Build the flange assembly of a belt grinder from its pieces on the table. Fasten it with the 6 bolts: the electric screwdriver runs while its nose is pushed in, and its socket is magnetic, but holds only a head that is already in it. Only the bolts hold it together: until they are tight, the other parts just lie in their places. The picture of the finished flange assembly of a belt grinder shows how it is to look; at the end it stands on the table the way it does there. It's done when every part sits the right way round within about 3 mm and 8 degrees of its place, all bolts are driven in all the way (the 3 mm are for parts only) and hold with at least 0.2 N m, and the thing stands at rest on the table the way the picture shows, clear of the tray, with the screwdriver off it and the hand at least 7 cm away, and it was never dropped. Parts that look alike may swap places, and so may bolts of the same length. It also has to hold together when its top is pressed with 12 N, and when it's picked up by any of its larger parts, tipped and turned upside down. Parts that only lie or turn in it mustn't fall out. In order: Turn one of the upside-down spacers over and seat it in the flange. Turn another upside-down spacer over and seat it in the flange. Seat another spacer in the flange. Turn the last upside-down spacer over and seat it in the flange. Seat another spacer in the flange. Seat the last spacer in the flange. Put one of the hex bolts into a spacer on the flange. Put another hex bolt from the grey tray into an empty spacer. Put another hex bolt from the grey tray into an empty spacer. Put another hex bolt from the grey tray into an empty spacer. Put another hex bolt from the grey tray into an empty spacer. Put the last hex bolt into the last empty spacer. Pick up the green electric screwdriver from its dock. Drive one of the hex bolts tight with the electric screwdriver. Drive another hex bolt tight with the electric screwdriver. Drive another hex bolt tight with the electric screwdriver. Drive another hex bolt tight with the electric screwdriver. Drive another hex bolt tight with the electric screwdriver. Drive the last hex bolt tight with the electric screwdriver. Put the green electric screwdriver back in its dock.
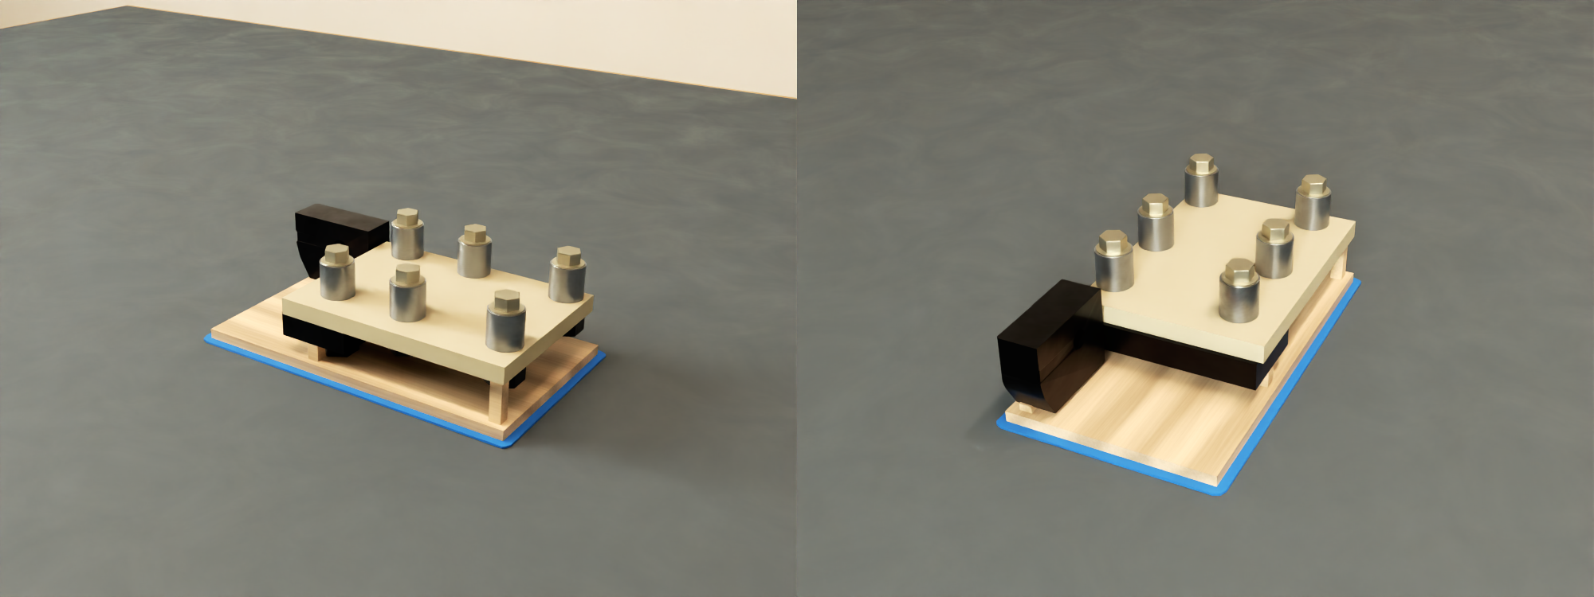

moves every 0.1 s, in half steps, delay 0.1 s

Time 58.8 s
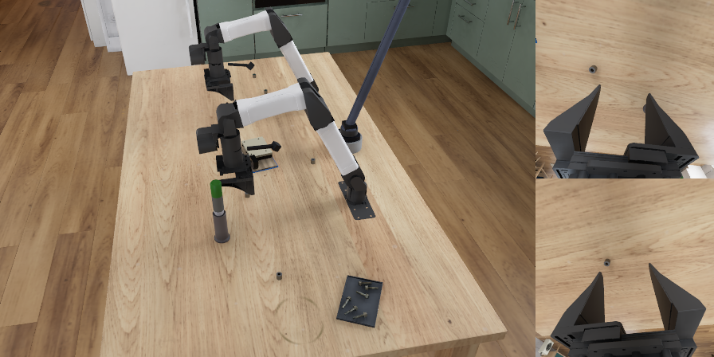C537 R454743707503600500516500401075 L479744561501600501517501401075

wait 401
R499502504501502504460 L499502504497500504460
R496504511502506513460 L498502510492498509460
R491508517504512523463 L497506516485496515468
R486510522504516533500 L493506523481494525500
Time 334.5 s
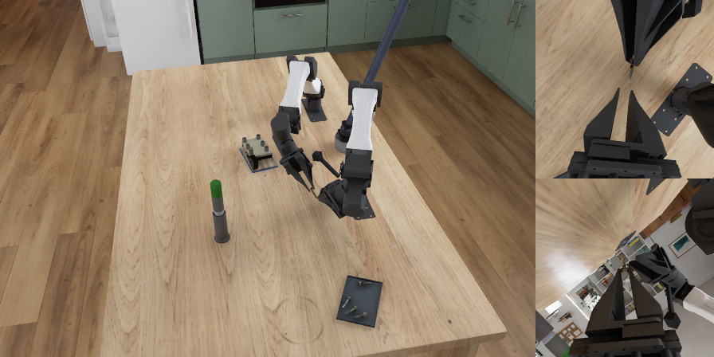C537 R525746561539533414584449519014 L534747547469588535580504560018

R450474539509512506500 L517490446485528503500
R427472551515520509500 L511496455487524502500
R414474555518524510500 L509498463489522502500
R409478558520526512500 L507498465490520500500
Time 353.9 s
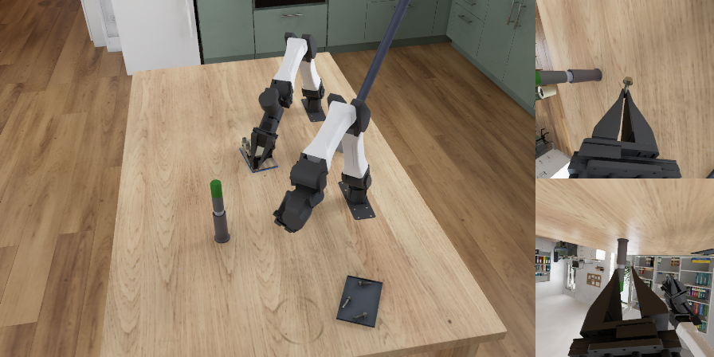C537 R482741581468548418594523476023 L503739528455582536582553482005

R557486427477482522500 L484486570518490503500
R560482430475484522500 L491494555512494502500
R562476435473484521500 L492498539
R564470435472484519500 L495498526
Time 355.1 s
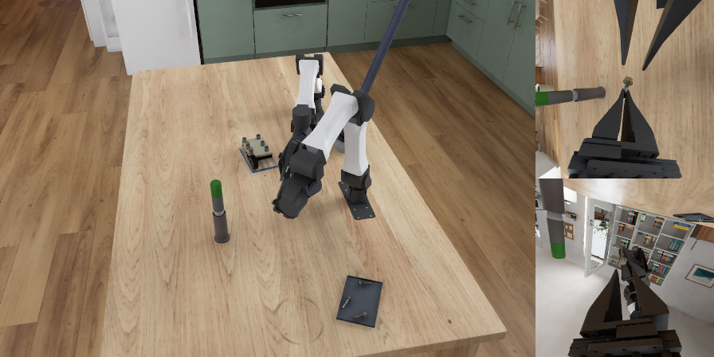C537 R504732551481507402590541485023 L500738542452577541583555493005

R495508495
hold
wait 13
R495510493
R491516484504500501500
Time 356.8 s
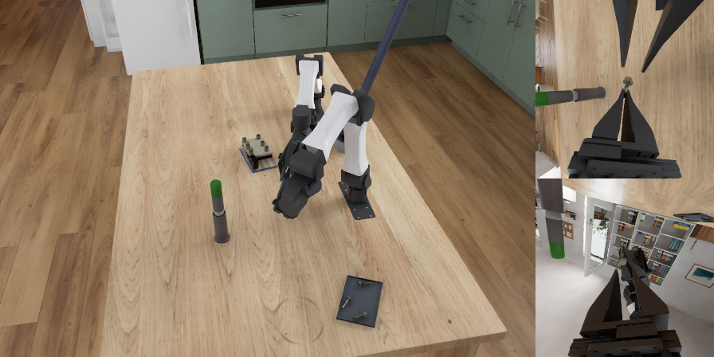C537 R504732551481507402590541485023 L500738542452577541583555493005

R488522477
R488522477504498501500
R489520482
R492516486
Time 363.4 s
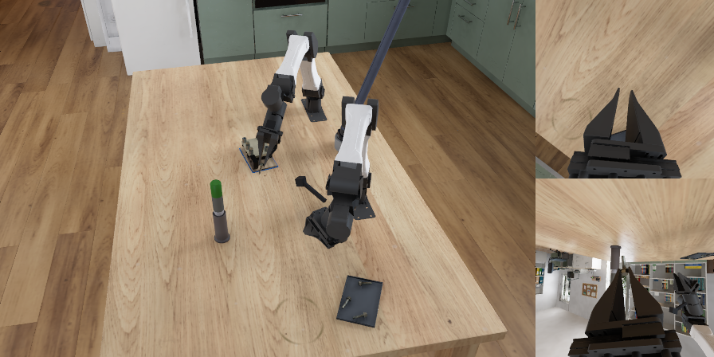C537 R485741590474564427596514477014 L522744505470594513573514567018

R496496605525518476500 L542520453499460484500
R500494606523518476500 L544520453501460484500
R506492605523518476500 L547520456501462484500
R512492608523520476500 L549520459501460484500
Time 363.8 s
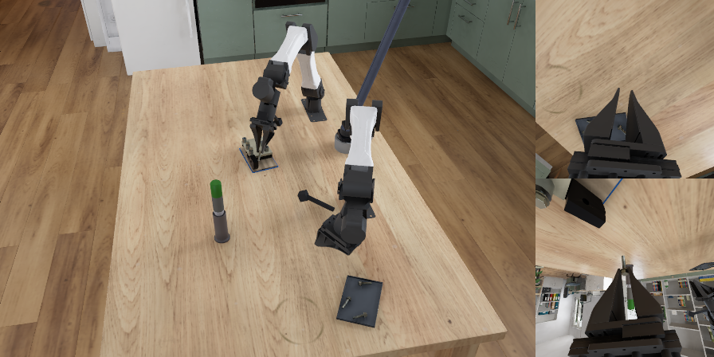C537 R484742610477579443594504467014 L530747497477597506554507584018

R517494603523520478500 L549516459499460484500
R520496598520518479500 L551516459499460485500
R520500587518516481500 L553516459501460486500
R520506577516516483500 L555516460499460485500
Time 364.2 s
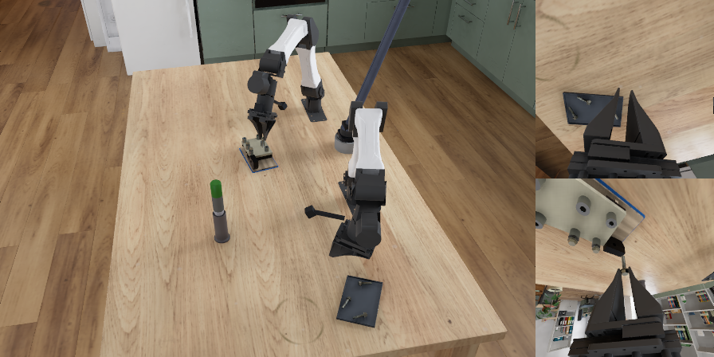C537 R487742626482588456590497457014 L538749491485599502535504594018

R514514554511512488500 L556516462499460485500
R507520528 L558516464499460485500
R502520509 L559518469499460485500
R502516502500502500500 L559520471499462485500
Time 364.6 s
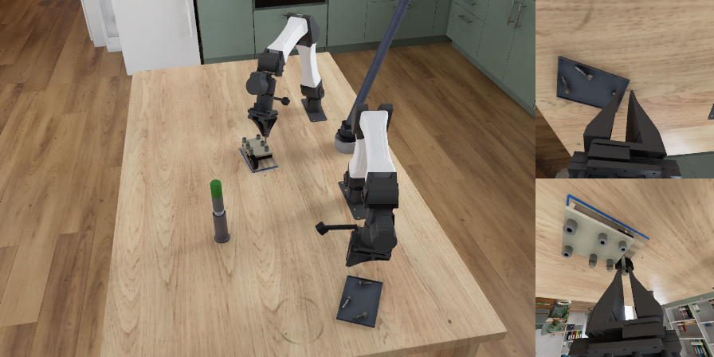C537 R489746635485592463587495452014 L548752485494600499509502600018

R500508500 L556524474498466487500
L552532482502468490500
L541538490502476492500
L527542497503484494500
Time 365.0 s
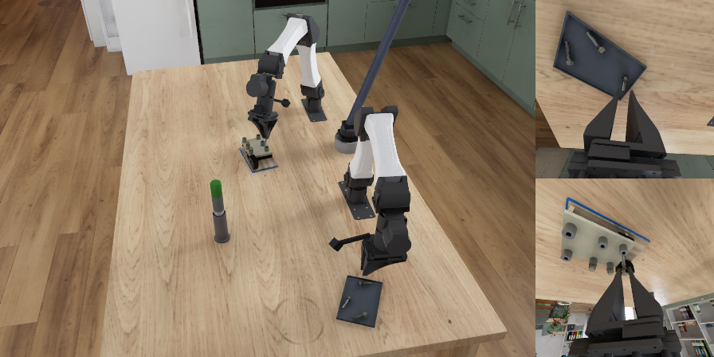C537 R489747635485592464587495451014 L558756480502600497488504599018

L514536501
L508524500
L506516501
hold
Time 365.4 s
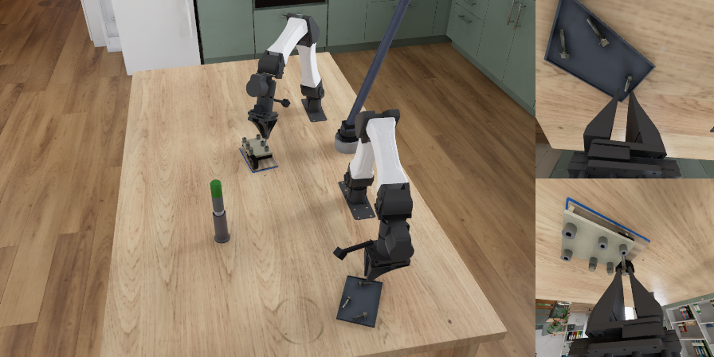C537 R489747635485592464587495451014 L560760479504600497484504599018

hold
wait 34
R502504500 L506514503
R502506498498506498500 L506526503
R502508498499508496500 L507536503
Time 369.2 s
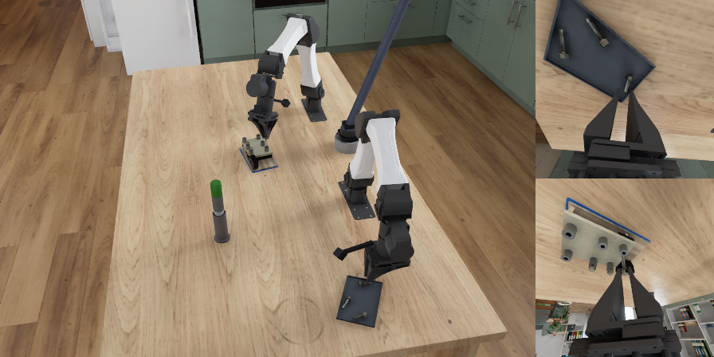C537 R489748635485592464587495451014 L560761480504600497484504599018

R502510498 L507538503
R502512500 L506530501500498498500
R502514498 L505520493
R500512498 L506514491
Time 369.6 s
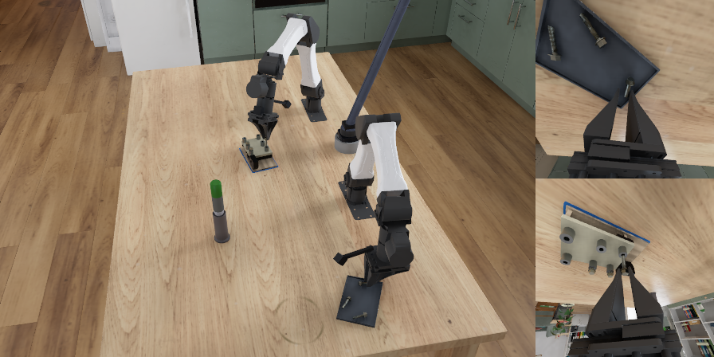C537 R489749635485592464586494449014 L561765480504600497484504599018

R498512498498502500500 L503516496
R500512498 L504514501
hold
hold
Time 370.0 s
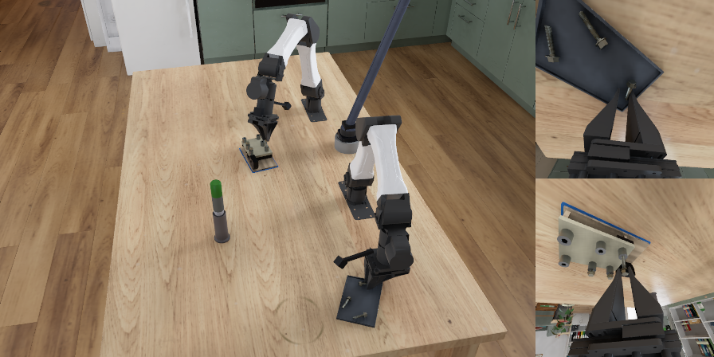C537 R489750634485592463586494449014 L561767479504600497483504599017

L504512503502500500483
hold
hold
hold
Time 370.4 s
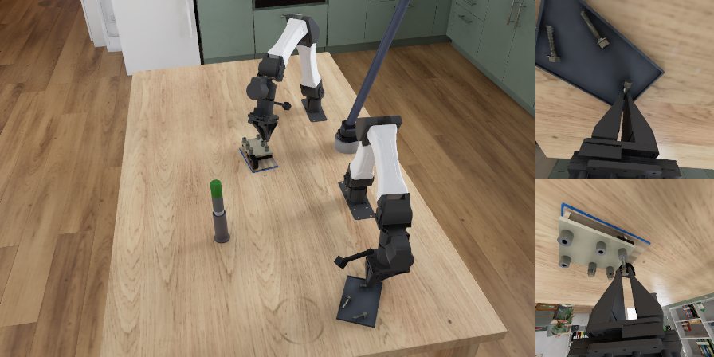C537 R489750634485592463586494449014 L561767479504600497484504599005

R500506500
hold
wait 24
R500510500
R500522500502500498500
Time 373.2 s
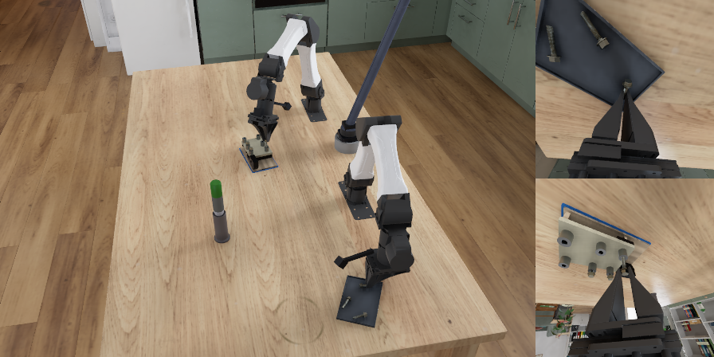C537 R489750634485592463586494449014 L561767479504600497483504599004

R498526500
R496524501
R498522502
R498522502
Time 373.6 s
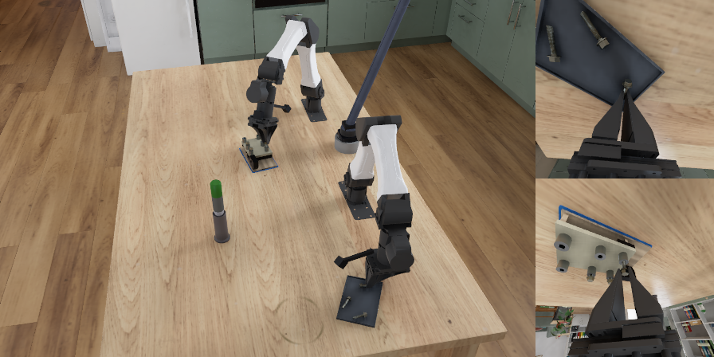C537 R489753634485592463586494449014 L561767479504600497483504599004

R498520500
R498516500
hold
hold
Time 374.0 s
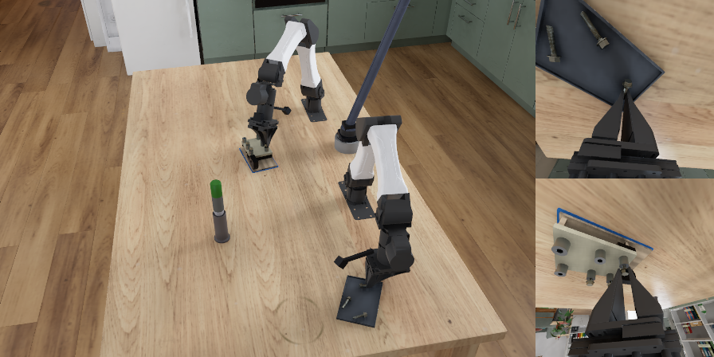C537 R489755634485592464585494449014 L561767479504600497483504599004

hold
hold
hold
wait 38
R498508502500498498515 L500498502
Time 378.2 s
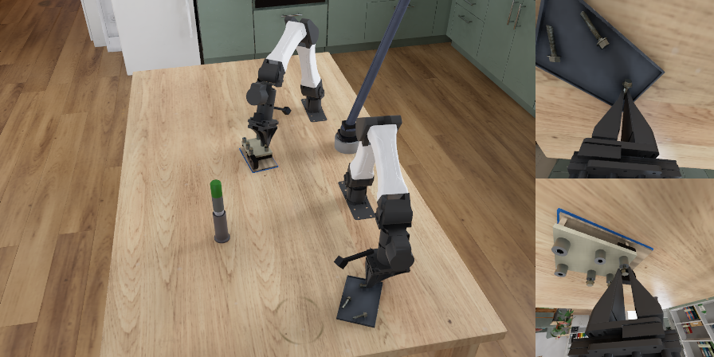C537 R489755634485592464585494448014 L561767479504600497483504599004

R498508502500498498509 L496468501500502500500
L486446508500506502500
L470442529501516506500
R500498498500500500500 L454452550506524511500
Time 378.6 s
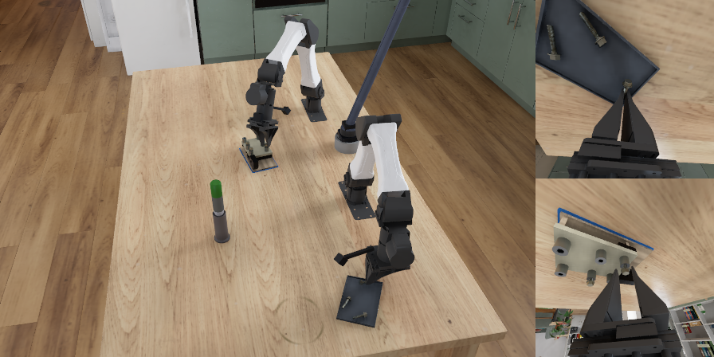C537 R489755634485592464586493449023 L559762481503600499486501599004

R503470493498498500500 L445466565508530514500
R506448479494494499500 L443482574511532516500
R510448449484488497500 L443492585513534517500
R515464423479482494500 L444494587513534517500
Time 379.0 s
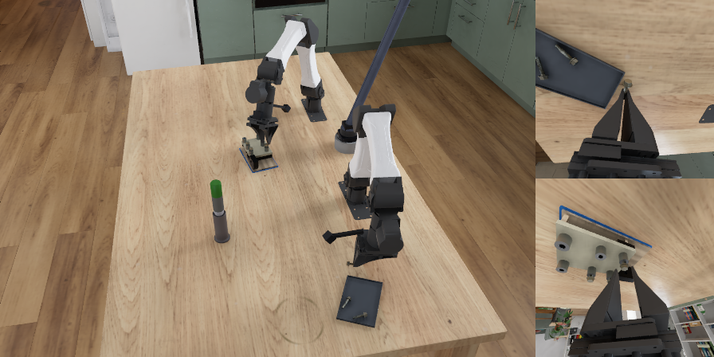C537 R489751633487592463586492450023 L551757491496600504502496600004

R519480412477480492500 L448492588513534519500
R520488408476478489500 L452488591512532521500
R524490409474476489500 L455488593512532521500
R526490407471474490500 L459488596513534519500
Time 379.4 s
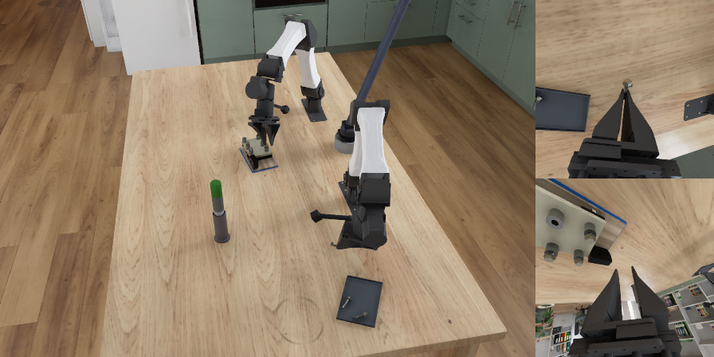C537 R493745619496586448591481462023 L541757507486598516525488596004

R528488410471472492500 L463488595514534521500
R530486410471472492500 L467488597514532521500
R531486414471472492500 L468488600514530523500
R534486419471472492500 L472488601512530523500
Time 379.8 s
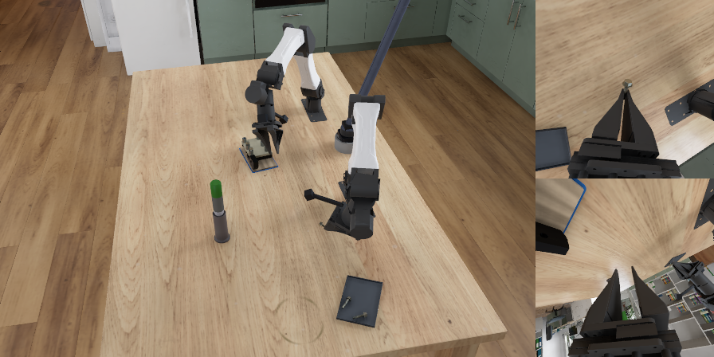C537 R498743602511575434594470483023 L534755525478593529547484587004

R537486424473472493500 L474486601514530523500
R540484428473470493500 L476486601514530523500
R539486434473470493500 L479486598512528523500
R540488439475472493500 L480488594510524520500
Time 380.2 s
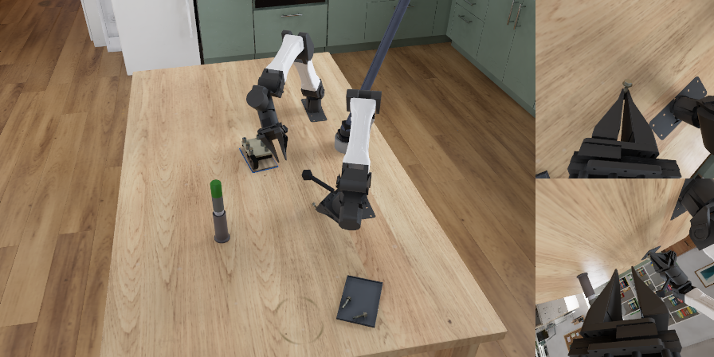C537 R505739588528561426593464505023 L529753544472587541565485575004

R542492441476474495500 L479490586509520518500
R543498445476474495500 L480494573508514514500
R542506449478476496500 L479498555504508509500
R539514457484482497500 L481500537503502507500
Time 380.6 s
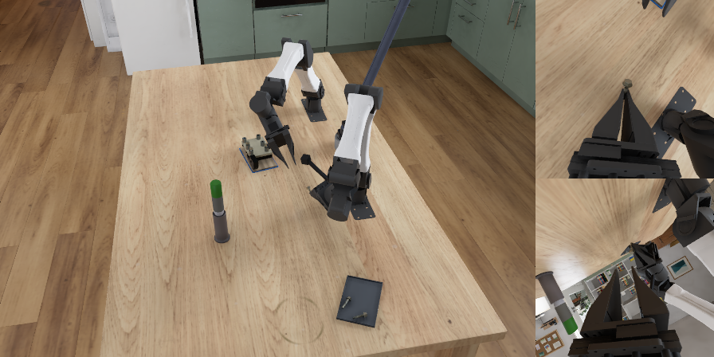C537 R513737577545546423588463529023 L525751562469580551576489564004

R531524467492490498500 L486500522
R523528478 L491500513
R515522487500498498500
R508516491
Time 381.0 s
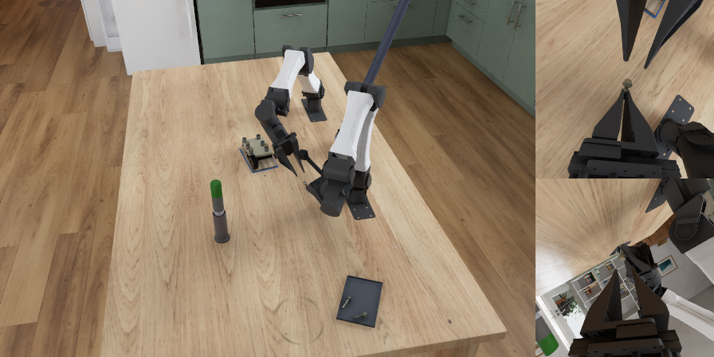C537 R518740572550542424586464536023 L523752565468579552577490563004

L497498504
hold
R503510494
hold
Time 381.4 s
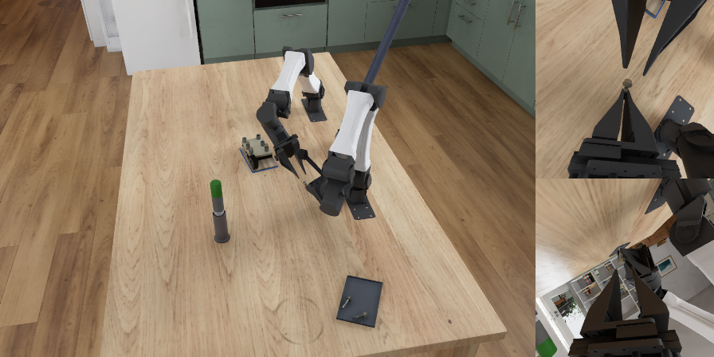C537 R519741572550542424586463536023 L523751565468579552577490563004

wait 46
R502510492
R503516484500500500500
R506522479
R508524477
R508520481
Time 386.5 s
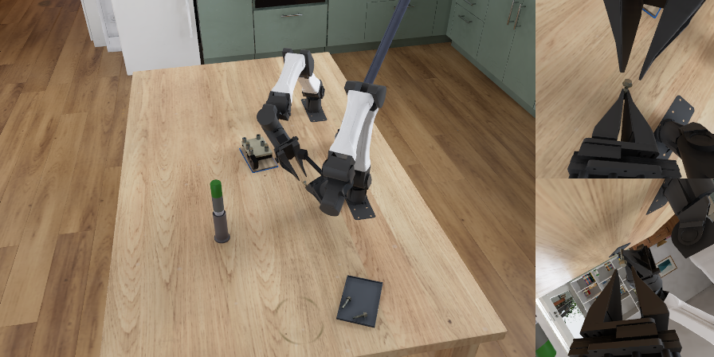C537 R520743570550542424586463536023 L523751565468579552577490563004

R507516485
R504512489
hold
R502508492
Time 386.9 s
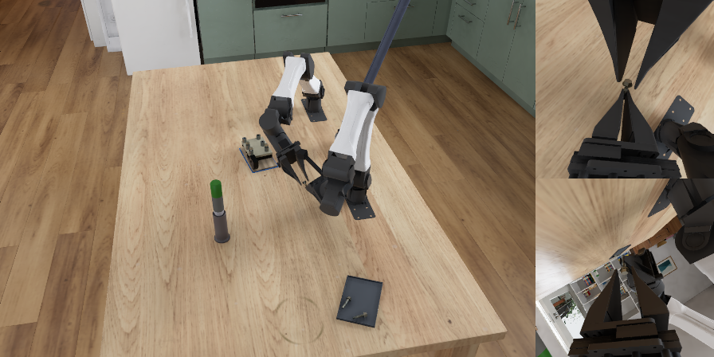C537 R521745568550542424586463537023 L523751565468579552577490563004

R502508492500502500486
hold
hold
hold
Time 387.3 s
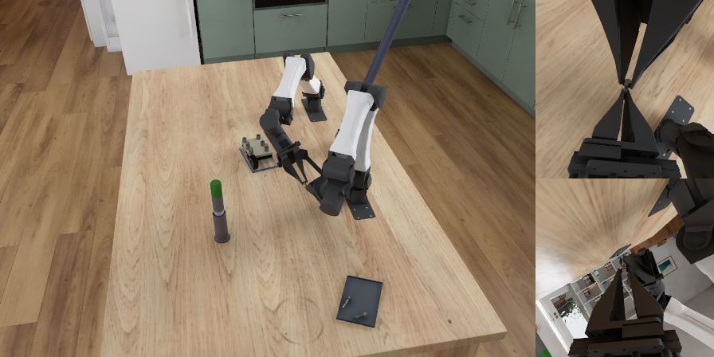C537 R521745568550542424586463536014 L523751565468579552577490563004

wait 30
L497500504500500500514
L497500504500500500513
hold
hold
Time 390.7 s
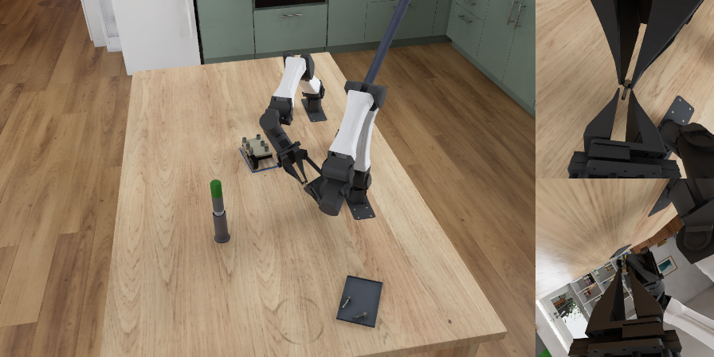C537 R521745568550542424586463536014 L523751566468579552577490563017

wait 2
L500498498
L512490482
L523482464
L529478446493508503500
R498506498 L528480440487518506500
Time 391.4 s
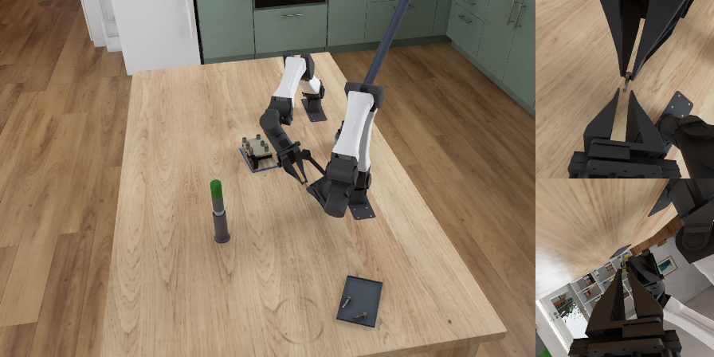C537 R521745568550542424586463536014 L526749561468580551577491563017

R482490511502504502500 L524486441482524507500
R462474525504508503500 L519492443482528509500
R443468542509516504500 L515496444480530510500
R427466551513526505500 L513500441480532510500
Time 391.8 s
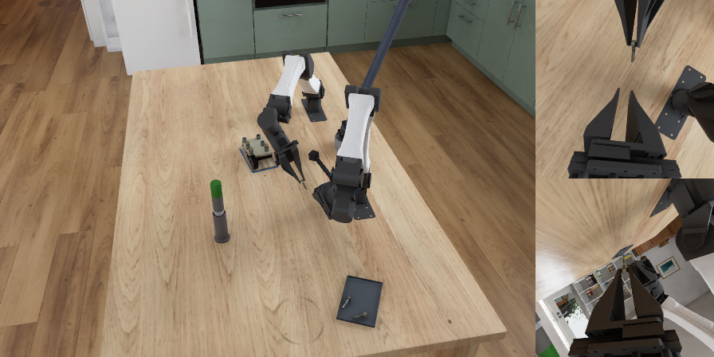C537 R517744571547544424587463532014 L530747550471584546587502550017

R422470556515530505500 L513502443478532508500
R423474559517530507500 L513502441478532508500
R426480565519532508500 L512502437478532508500
R429486572519532506500 L513504433478534508500
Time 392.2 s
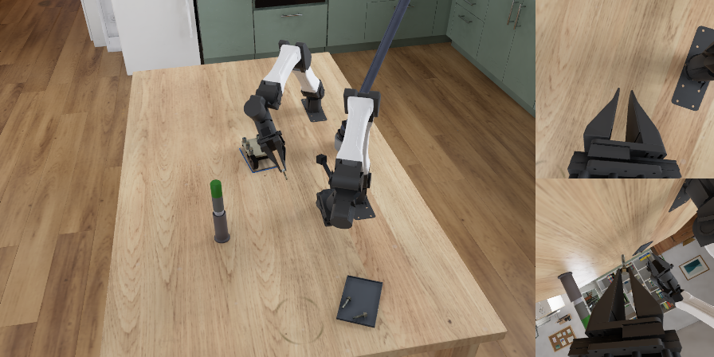C537 R502741581531555422593464511014 L532747539475588540595514529017

R429492580522532504500 L515506432478534508500
R431494582524532505500 L515508432478534506500
R436494587524532505500 L515508432479534504500
R444492591523532507500 L515508432479534504500
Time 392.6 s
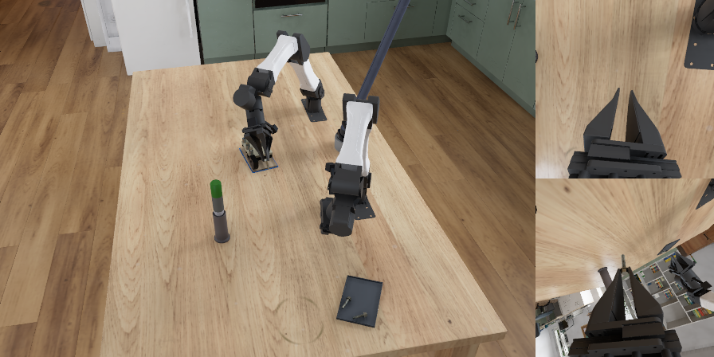C537 R487741597511568428593468483014 L534748526479592532598522501017

R446492598523532507500 L516508430481534504500
R450490598523532507500 L516510430481534504500
R456490603524532505500 L516510428481536502500
R459490606524532505500 L518510426481536502500
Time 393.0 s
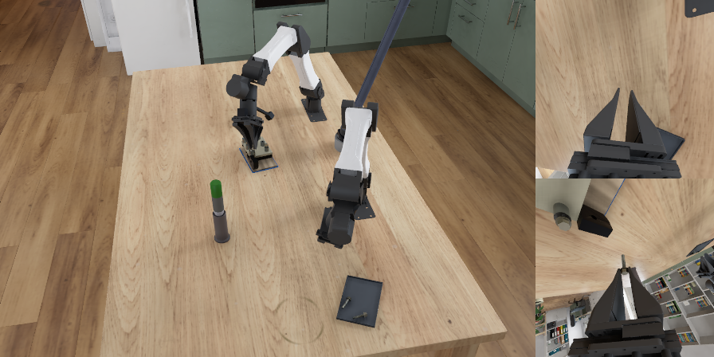C537 R478741613495578437589475463014 L536749515482595525595524479017

R465492609524530505500 L518510426482536501500
R471492608524528503500 L520510428482534499500
R479494608524528503500 L519510424482536499500
R484498603522526502500 L519510422482536499500
